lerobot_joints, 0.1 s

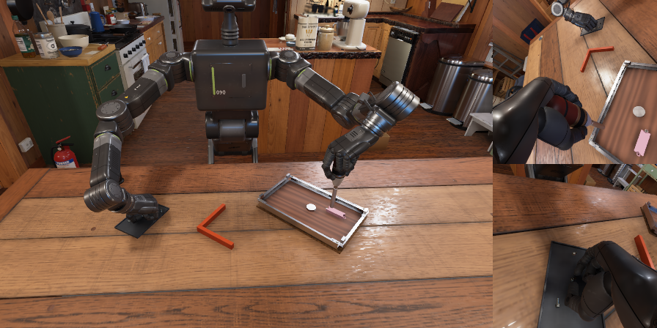R joints 76 31 -87 43 111 -102 -116, 485 -295 -1, -17 -15 -98, -66 75 0, 4, tips 18 33 106, 18 61 108, 7 43 74, -10 41 66, -21 39 60. L joints 73 34 -29 61 82 -104 -60, 576 281 223, 0 0 -100, -18 98 0, 28, tips 15 -24 124, 23 -67 126, 6 -67 125, -10 -43 56, -22 -42 51. Torso joints 250. Base. Camera 1194 1 658, -84 5 -54, 5 100 0
{"right_j1.pos": 75.8, "right_j2.pos": 31.3, "right_j3.pos": -87.2, "right_j4.pos": 43.0, "right_j5.pos": 110.7, "right_j6.pos": -102.2, "right_j7.pos": -116.2, "right_grip.pos": 4, "right_thumb_x.pos": 17.6, "right_thumb_y.pos": 33.2, "right_thumb_z.pos": 106.4, "right_index_x.pos": 18.0, "right_index_y.pos": 60.9, "right_index_z.pos": 107.6, "right_middle_x.pos": 6.7, "right_middle_y.pos": 43.1, "right_middle_z.pos": 73.8, "right_ring_x.pos": -9.7, "right_ring_y.pos": 40.6, "right_ring_z.pos": 66.2, "right_little_x.pos": -21.5, "right_little_y.pos": 39.5, "right_little_z.pos": 59.6, "left_j1.pos": 73.4, "left_j2.pos": 33.8, "left_j3.pos": -28.8, "left_j4.pos": 61.4, "left_j5.pos": 82.2, "left_j6.pos": -104.4, "left_j7.pos": -60.2, "left_grip.pos": 29, "left_thumb_x.pos": 15.3, "left_thumb_y.pos": -24.4, "left_thumb_z.pos": 124.0, "left_index_x.pos": 23.4, "left_index_y.pos": -67.3, "left_index_z.pos": 125.5, "left_middle_x.pos": 6.0, "left_middle_y.pos": -67.1, "left_middle_z.pos": 125.1, "left_ring_x.pos": -9.8, "left_ring_y.pos": -43.2, "left_ring_z.pos": 56.0, "left_little_x.pos": -22.2, "left_little_y.pos": -41.5, "left_little_z.pos": 50.8, "t1.pos": 250.0, "forward.pos": 0.0, "left.pos": 0.0, "turn_left.pos": 0.0}

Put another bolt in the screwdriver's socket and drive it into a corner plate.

{"right_j1.pos": 75.2, "right_j2.pos": 30.8, "right_j3.pos": -87.1, "right_j4.pos": 41.8, "right_j5.pos": 110.4, "right_j6.pos": -101.9, "right_j7.pos": -117.0, "right_grip.pos": 4, "right_thumb_x.pos": 17.6, "right_thumb_y.pos": 33.0, "right_thumb_z.pos": 106.5, "right_index_x.pos": 18.3, "right_index_y.pos": 60.9, "right_index_z.pos": 108.2, "right_middle_x.pos": 6.6, "right_middle_y.pos": 43.1, "right_middle_z.pos": 73.9, "right_ring_x.pos": -9.7, "right_ring_y.pos": 40.6, "right_ring_z.pos": 65.8, "right_little_x.pos": -21.4, "right_little_y.pos": 39.5, "right_little_z.pos": 59.7, "left_j1.pos": 73.6, "left_j2.pos": 33.7, "left_j3.pos": -28.9, "left_j4.pos": 61.3, "left_j5.pos": 82.2, "left_j6.pos": -104.4, "left_j7.pos": -60.2, "left_grip.pos": 13, "left_thumb_x.pos": 18.8, "left_thumb_y.pos": -57.4, "left_thumb_z.pos": 111.9, "left_index_x.pos": 21.0, "left_index_y.pos": -47.6, "left_index_z.pos": 118.7, "left_middle_x.pos": 6.2, "left_middle_y.pos": -53.2, "left_middle_z.pos": 119.3, "left_ring_x.pos": -9.9, "left_ring_y.pos": -43.3, "left_ring_z.pos": 55.8, "left_little_x.pos": -22.0, "left_little_y.pos": -41.5, "left_little_z.pos": 50.7, "t1.pos": 250.1, "forward.pos": -0.1, "left.pos": 0.0, "turn_left.pos": 0.0}
